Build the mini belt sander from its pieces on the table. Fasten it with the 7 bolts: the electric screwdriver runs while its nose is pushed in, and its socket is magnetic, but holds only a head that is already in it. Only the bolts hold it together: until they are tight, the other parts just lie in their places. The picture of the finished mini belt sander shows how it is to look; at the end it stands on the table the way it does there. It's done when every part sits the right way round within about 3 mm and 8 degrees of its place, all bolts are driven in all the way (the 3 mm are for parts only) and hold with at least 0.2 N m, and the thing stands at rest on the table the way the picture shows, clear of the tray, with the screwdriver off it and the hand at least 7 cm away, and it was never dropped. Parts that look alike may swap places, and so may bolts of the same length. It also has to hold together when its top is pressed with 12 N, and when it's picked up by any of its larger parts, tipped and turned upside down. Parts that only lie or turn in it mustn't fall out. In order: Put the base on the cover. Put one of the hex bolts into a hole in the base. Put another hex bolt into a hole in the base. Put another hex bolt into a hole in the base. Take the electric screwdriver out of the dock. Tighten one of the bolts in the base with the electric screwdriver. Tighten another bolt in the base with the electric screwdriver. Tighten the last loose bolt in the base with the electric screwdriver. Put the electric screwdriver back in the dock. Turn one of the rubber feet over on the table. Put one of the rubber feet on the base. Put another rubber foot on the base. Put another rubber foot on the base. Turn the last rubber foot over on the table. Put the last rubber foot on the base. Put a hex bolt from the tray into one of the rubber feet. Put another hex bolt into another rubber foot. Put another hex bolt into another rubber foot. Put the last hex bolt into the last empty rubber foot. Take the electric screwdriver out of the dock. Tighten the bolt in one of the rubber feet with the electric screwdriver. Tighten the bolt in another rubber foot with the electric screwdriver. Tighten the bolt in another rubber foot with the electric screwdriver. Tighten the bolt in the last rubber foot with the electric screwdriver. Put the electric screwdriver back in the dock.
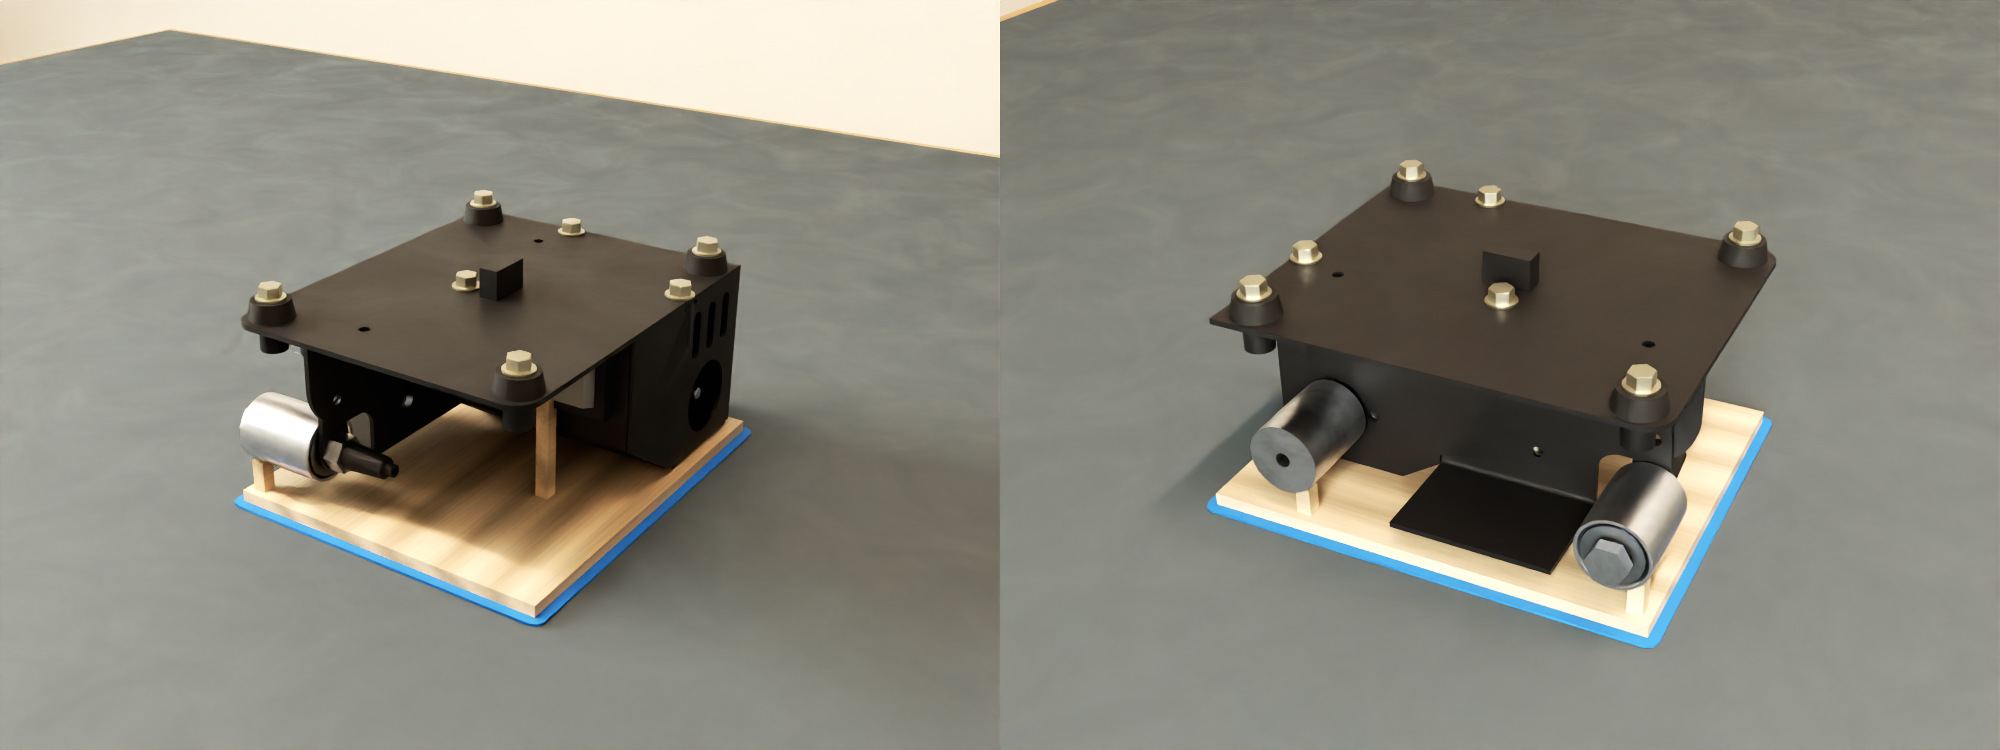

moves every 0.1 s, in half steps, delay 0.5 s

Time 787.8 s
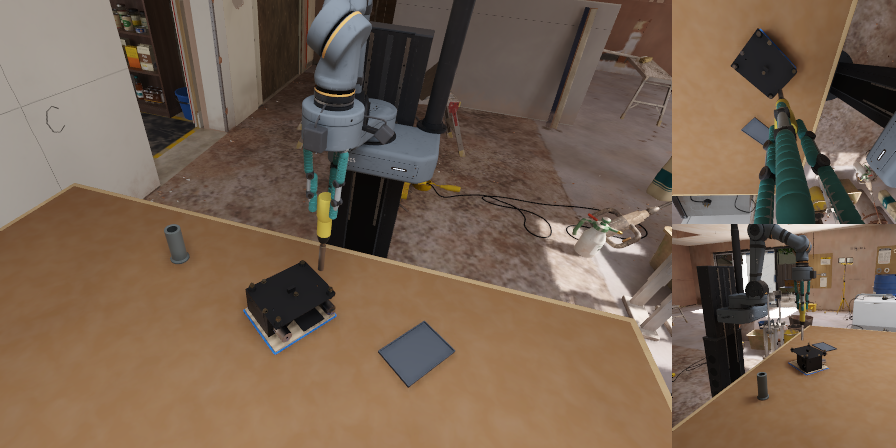C539 R509602388500600500443500582034e516509444

hold
hold
hold
hold
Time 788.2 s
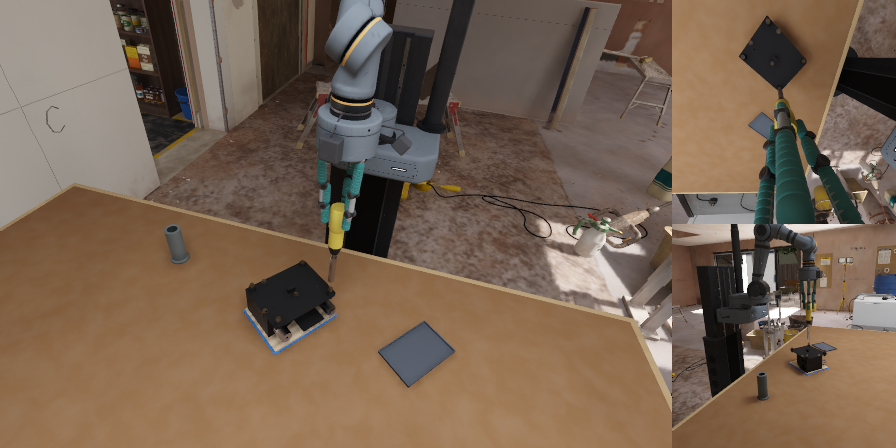C539 R514603382499600499444500583034e518509438

hold
hold
hold
hold
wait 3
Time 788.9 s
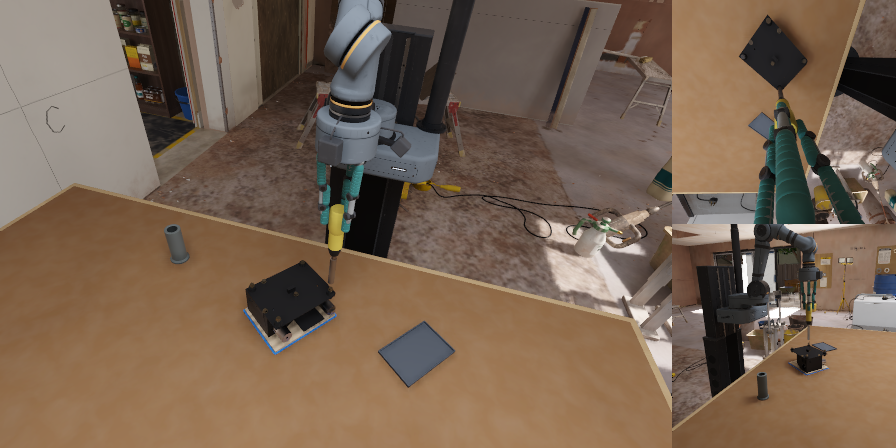C539 R514604382499600499444501583034e518509438

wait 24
R500500500
R500506500
R502512501
R502512501
R500510500
R500508500
R500506500
R500506500
R500504500
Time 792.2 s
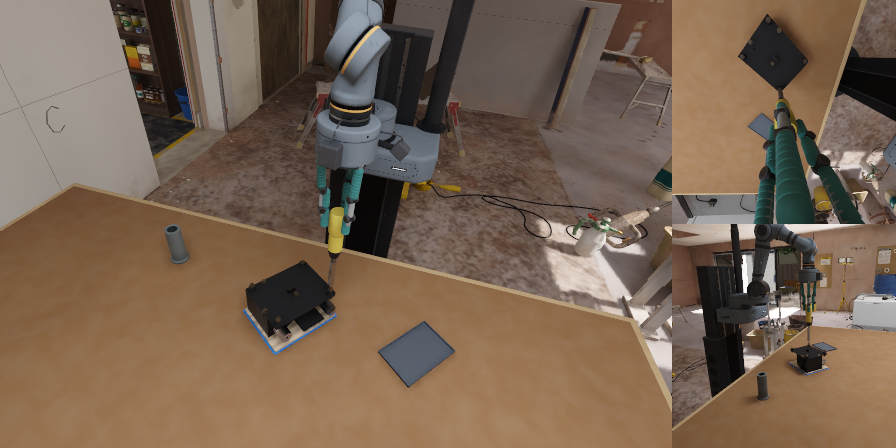C539 R514606382499600499444501583034e518510437

R500502500
R502502501
R502504501
hold
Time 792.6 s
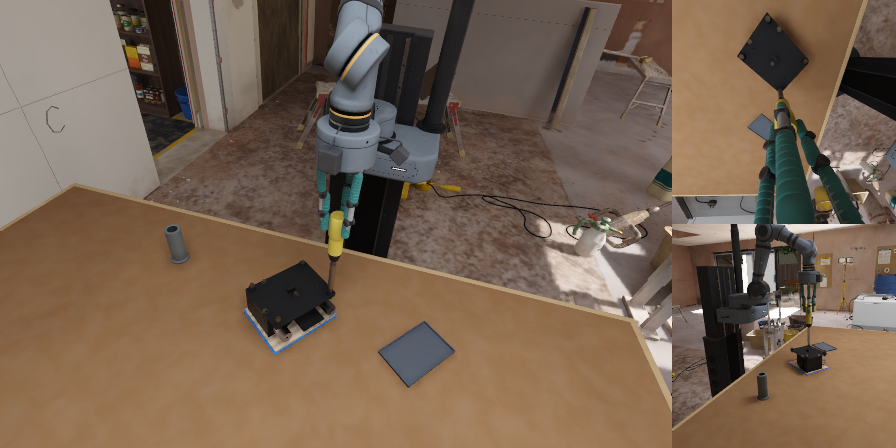C539 R514607382499600499444501583034e518510436

hold
hold
hold
hold
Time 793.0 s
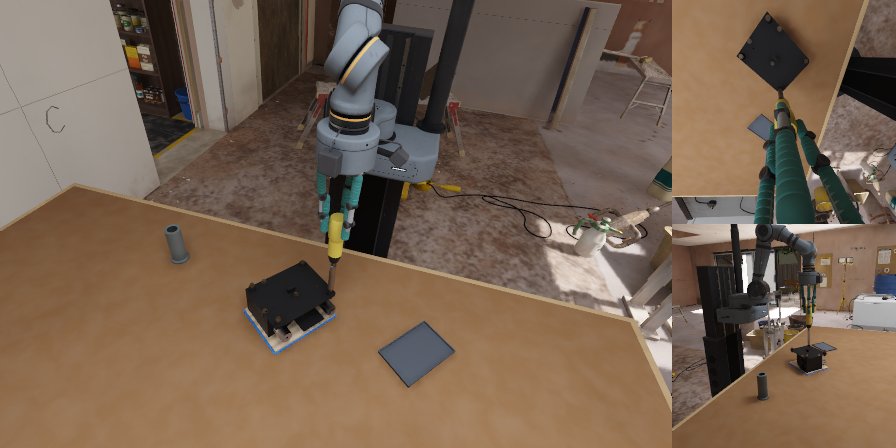C539 R514609382499600499444501583034e518510436

Re510500499
hold
hold
hold
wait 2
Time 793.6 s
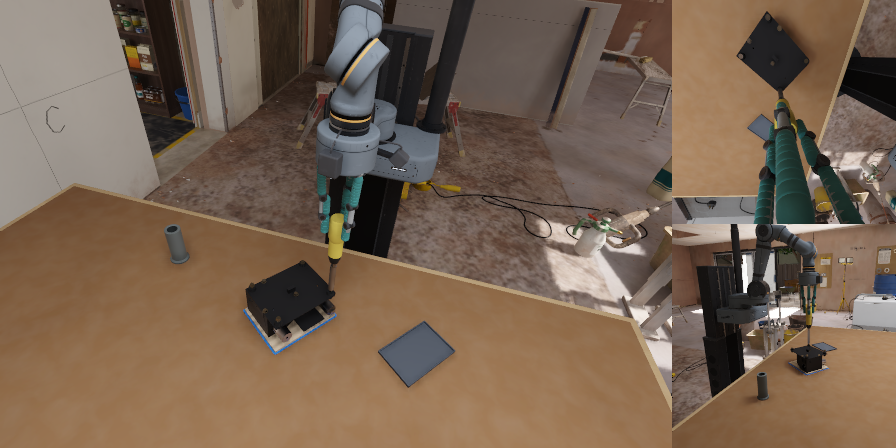C539 R514609382499600499444501583034e518510436

hold
hold
hold
hold
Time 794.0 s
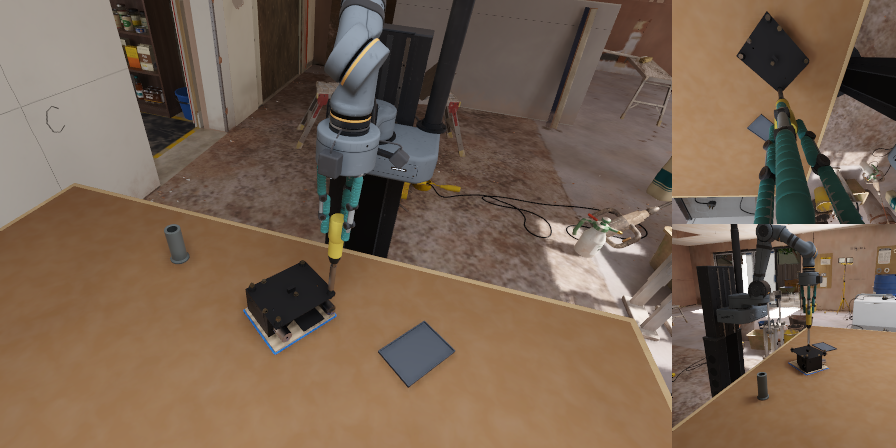C539 R514609382499600499444501583034e519510436

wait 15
R498500499
hold
R500500500
R500500500
R500502500
hold
hold
hold
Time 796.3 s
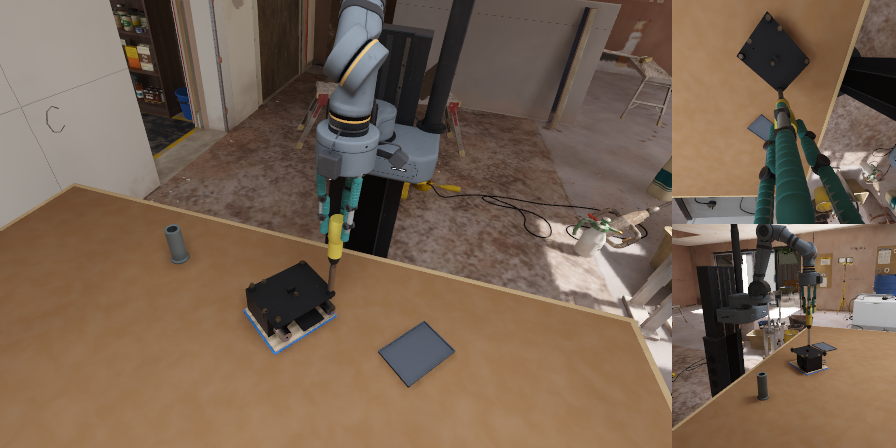C539 R514609382499600499444501583034e519510435

hold
hold
R500502500500500500500
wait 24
R502506501
R502508501
R500510500
hold
hold
hold
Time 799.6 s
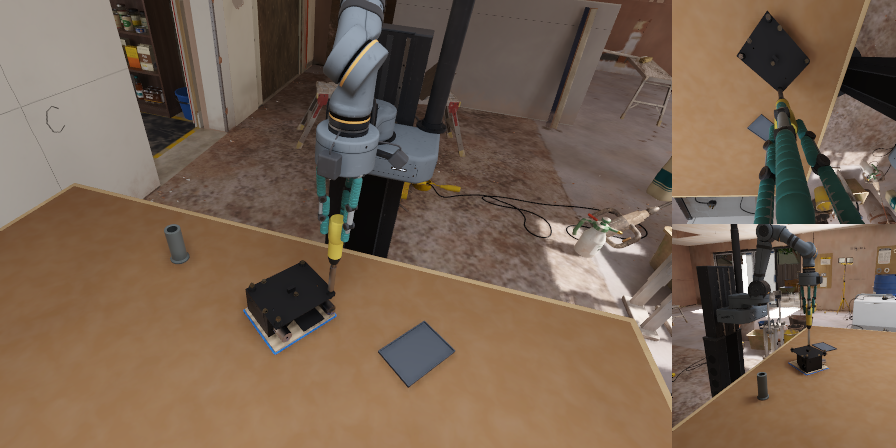C539 R514609382500600499444501583034e519510435

R500508500
hold
hold
hold
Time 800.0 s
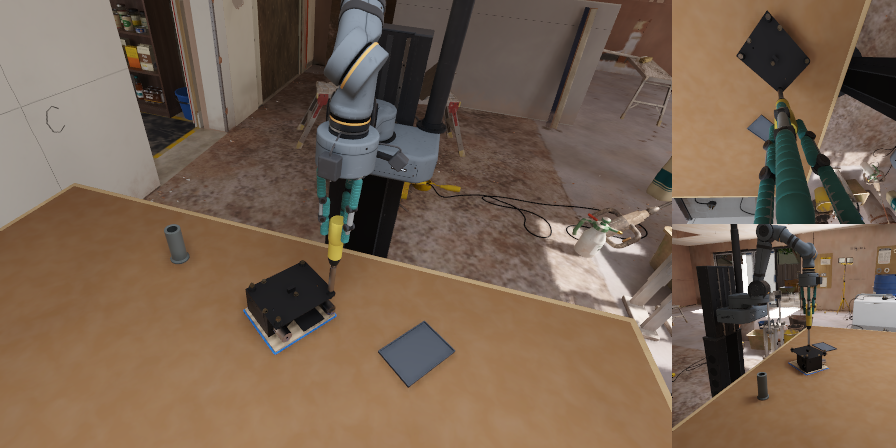C539 R514610382499600499444501583034e519510435

R500508500
hold
hold
hold
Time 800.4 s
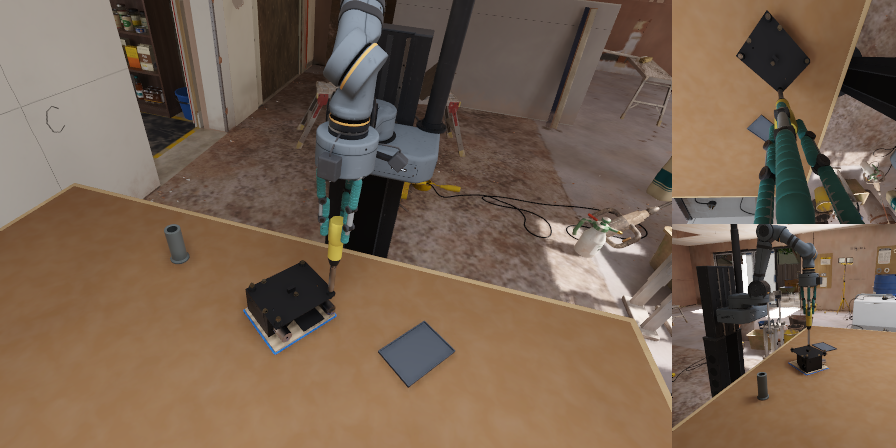C539 R514610382500600499444501583034e519510435

R500508500
hold
hold
R498508499
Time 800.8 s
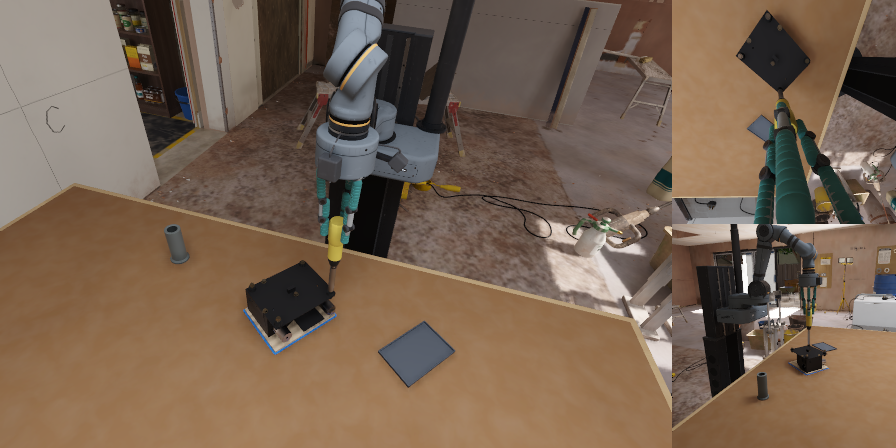C539 R514611382500600499444501583034e519510435

hold
hold
R500508500
hold
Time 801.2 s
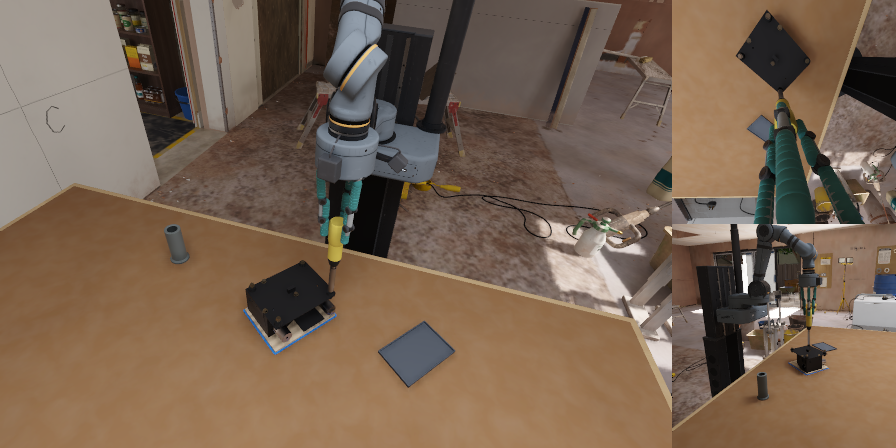C539 R514611382500600499444501583034e519510435

hold
R500508500
hold
R500508500
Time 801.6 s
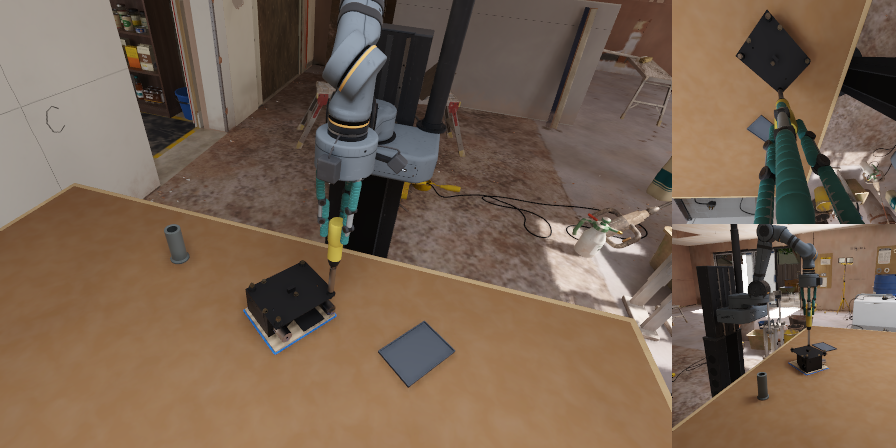C539 R514611382500600499444501583034e519510434

R500508500
R500510500
hold
hold
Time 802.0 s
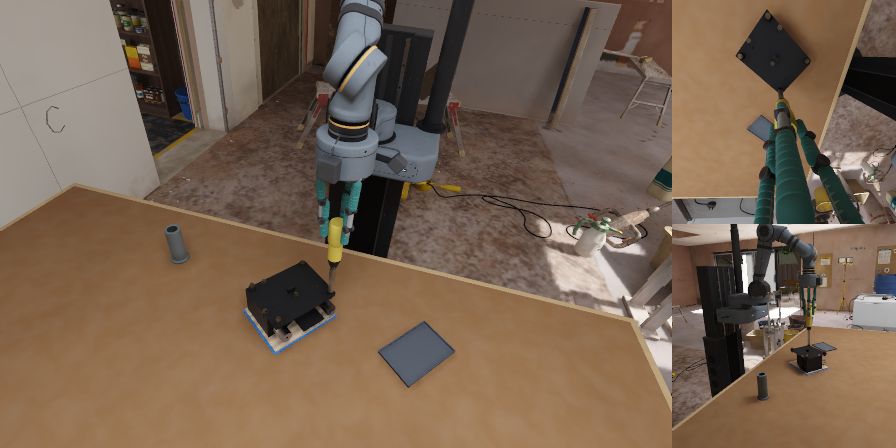C539 R514611382500600499444501583034e519510434

hold
hold
hold
R500508500
